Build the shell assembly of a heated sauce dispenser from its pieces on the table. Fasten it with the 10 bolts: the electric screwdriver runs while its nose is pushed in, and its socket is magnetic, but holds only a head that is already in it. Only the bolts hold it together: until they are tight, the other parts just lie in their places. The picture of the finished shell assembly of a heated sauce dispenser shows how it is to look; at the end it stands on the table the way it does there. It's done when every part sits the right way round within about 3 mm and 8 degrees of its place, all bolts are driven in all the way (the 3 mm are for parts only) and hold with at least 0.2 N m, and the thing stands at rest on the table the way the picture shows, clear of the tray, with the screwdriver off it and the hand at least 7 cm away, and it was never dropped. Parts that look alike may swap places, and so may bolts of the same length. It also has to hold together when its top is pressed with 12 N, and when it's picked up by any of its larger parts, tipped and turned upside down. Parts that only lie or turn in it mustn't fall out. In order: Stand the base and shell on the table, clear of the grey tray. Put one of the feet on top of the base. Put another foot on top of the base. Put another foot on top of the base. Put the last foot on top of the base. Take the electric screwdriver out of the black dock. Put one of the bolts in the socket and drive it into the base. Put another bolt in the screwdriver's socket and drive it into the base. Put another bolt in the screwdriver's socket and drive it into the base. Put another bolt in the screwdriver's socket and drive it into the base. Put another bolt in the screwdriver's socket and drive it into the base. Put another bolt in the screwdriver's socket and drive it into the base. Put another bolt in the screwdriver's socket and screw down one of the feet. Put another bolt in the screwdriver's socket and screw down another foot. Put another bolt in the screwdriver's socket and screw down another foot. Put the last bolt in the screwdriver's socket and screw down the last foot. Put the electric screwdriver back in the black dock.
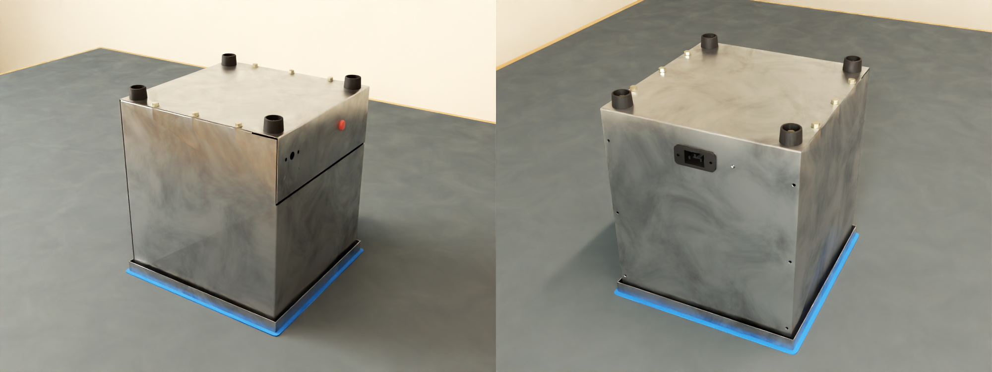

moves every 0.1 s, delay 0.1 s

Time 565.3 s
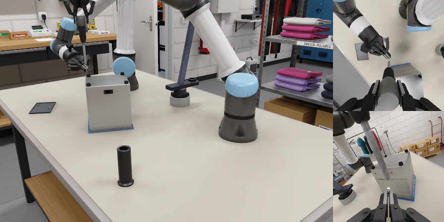C521 R407583606566526429425533442002 L408530601500600498600500504034

hold
hold
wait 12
L500501503
L501502507
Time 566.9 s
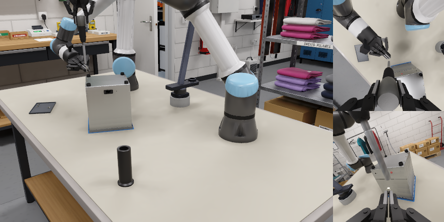C521 R407583606566526429425533442002 L408530601500600498600500500034

L501504507
L501505505
L501505502
L500503501
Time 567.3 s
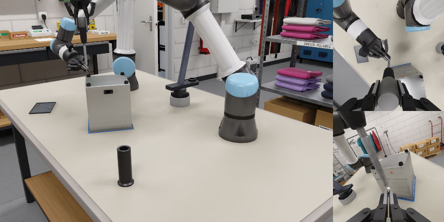C521 R407583606566526429425533442002 L408533603500600498600500500034

L500502500
L500502500
R500499500 L500501500
L500501500
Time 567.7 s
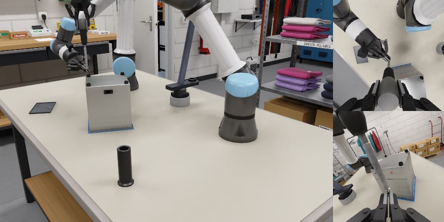C521 R407583606566526429425533442002 L408534603500600498600500500034

L500501499
L499501499
hold
L499500499
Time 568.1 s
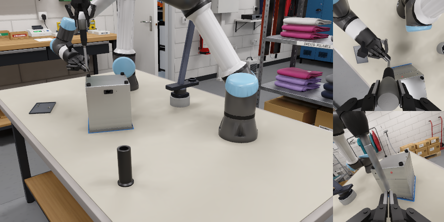C521 R407583606566526429425533442002 L408534603500600498600500500034

L499500499
L498500499
hold
L498500499
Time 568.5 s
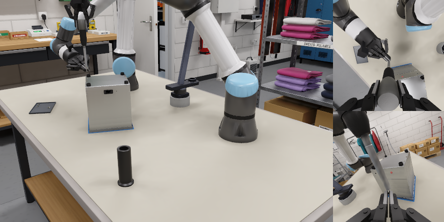C521 R407583606566526429425533443002 L407535603500600498600500500034

R500500500496500504500
R499500500493500510500 L499501499
R499500499491500512500 L500500500
R499500499490499512500
